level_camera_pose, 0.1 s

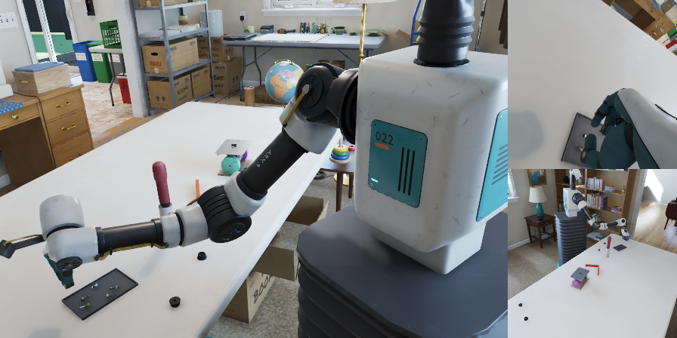R -437 601 713, 8 100 -6, -65 10 76, 4, tips 18 33 106, 18 61 108, 6 43 74, -10 40 66, -21 39 59. Base. Camera 682, -2 43 90, 100 4 0
R391650428508600494435510576004t500500500i500500500m500500500r500500500l500500500 B500500500

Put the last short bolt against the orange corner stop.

R395655439504600497448504585004
